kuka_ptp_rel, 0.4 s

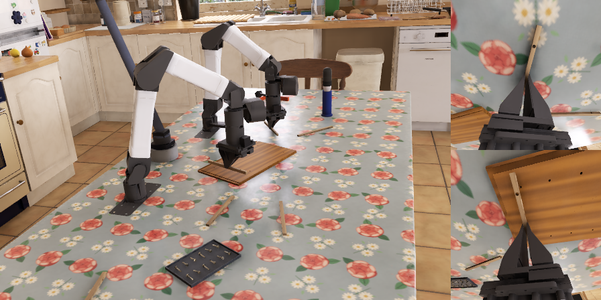R joints 36 13 109 58 90 59, 276 -95 796, -1 0 -100, 38 92 0, 5. L joints -1 5 125 50 90 -58, 303 342 772, 0 0 -100, 84 55 0, 5. Camera 767 -1321 1389, -34 86 -38, 94 34 -7

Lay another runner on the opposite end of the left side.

R: PTP_REL {A1 0.13, A2 0.54, A3 0.82, A4 -1.22, A5 0.00, A6 0.64}
R: GRIP(1.6)
L: GRIP(1.5)
